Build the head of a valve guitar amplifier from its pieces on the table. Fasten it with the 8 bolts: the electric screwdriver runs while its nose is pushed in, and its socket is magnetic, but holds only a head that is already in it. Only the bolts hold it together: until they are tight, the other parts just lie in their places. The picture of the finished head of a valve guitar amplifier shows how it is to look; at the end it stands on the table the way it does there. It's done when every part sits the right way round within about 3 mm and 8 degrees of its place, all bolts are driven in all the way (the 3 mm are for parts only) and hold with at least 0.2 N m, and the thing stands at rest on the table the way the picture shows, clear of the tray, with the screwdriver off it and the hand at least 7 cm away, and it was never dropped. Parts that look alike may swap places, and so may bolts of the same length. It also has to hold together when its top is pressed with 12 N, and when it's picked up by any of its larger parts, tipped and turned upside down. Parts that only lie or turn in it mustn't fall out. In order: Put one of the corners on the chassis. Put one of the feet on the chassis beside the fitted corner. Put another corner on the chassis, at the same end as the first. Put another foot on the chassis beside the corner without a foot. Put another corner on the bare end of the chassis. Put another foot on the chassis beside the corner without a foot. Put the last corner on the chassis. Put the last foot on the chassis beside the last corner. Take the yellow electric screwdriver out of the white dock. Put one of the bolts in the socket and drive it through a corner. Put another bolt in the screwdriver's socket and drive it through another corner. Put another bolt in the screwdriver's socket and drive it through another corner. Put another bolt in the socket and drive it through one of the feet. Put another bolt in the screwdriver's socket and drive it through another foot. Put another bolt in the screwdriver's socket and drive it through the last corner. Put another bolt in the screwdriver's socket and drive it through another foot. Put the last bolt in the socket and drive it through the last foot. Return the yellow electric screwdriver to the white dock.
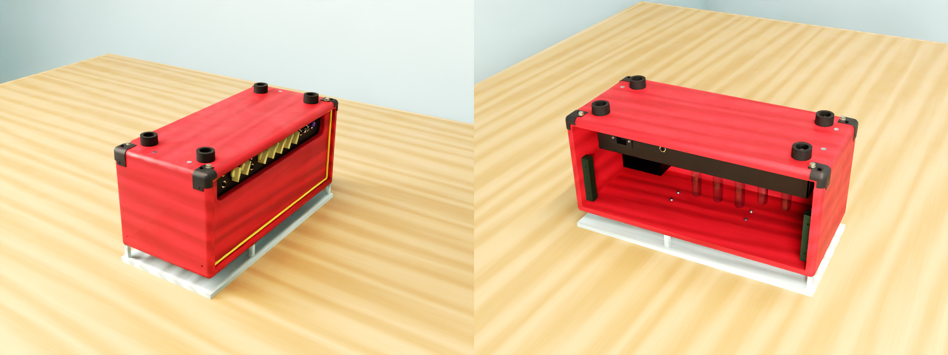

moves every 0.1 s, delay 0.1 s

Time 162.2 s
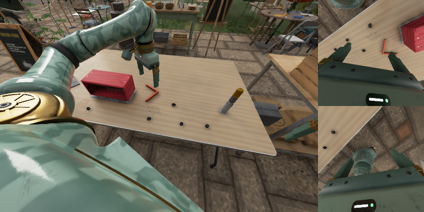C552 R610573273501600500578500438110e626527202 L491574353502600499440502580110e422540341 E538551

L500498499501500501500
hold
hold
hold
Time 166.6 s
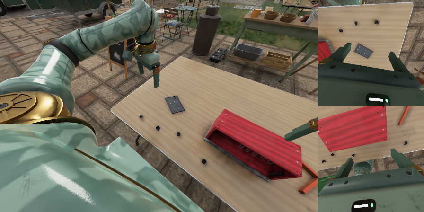C552 R610574273501600500578499438110e626527202 L491573353501600500441500580110e422538342 E538551

B500514506
B500509503
hold
hold
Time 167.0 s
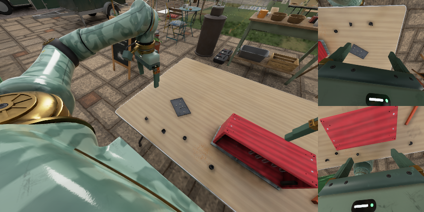C552 R610574273501600500578499438110e626527202 L491574353501600500441501580110e422538341 E538551

hold
hold
hold
hold
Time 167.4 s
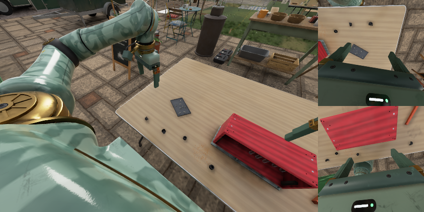C552 R610574273501600500578500438110e626527202 L491573353500600500441500580110e422538342 E538551

hold
hold
hold
hold
hold
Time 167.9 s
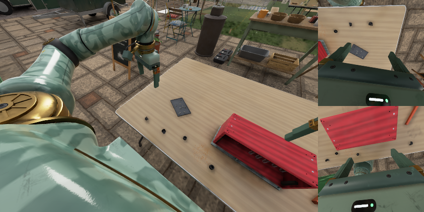C552 R610574273501600500578500438110e626527202 L491573353500600500441500580110e422538342 E538551

E497500
E479503
E449508
E415513
E392516
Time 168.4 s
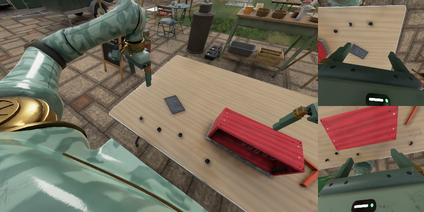C553 R604573286501600500585500448110e628526217 L477573351500600500431500573110e410538332 E531552

E386517
E401515
E432511
hold
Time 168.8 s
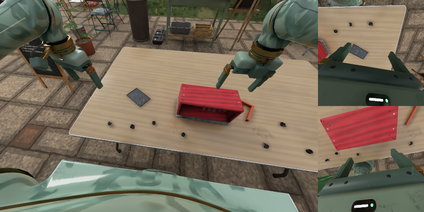C557 R571572327500600500600500491110e623525276 L427572330500600500406500535110e376537283 E505556

hold
hold
hold
hold
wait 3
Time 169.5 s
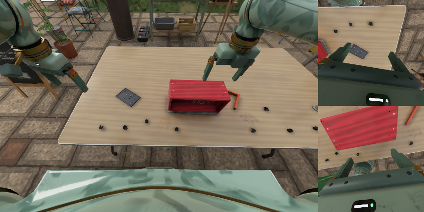C557 R563572333500600500600500499110e619525287 L420572323500600500404500527110e372537272 E500557

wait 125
L500500499500500500483
L500505499
L499512498500500500468
L498522496500499500500
L497531495500498500480
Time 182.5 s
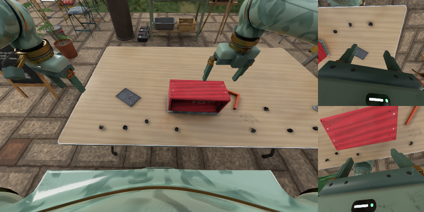C557 R563572333500600500600500499110e619525287 L420574323500600500404500527069e372538272 E500557

L496540495
L495545495501499500491
L495548493501498500500
L495548492500498500500
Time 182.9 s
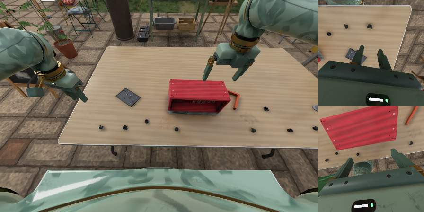C557 R563572333500600500600500499110e619525287 L418591321500600500403500525040e371544267 E500557

L496547491500498500500
L496547492501498500500
L496546493501498500500
L496544493
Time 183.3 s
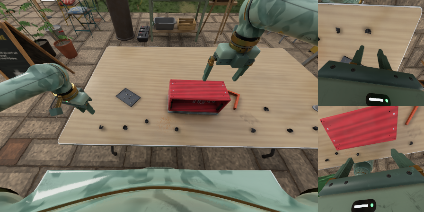C557 R563572333500600500600500499110e619525287 L416612318500600500403500522040e370551262 E500557

L496540493500498500500
L496534493
L497525495
L499516497
